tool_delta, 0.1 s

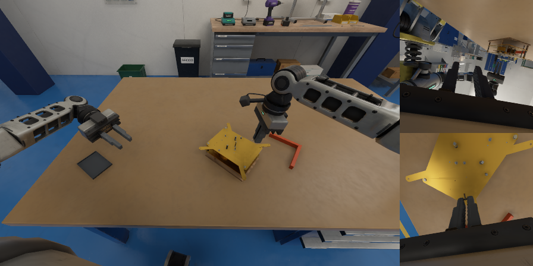R 198 375 351, -9 100 0, -4 0 100, 6. L -249 363 325, 82 32 -47, 50 0 87, 28. Base. Head 14 45. Camera 502, 0 71 71, 100 0 0

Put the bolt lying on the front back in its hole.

R500500498500500500494 L499500500 B500500500
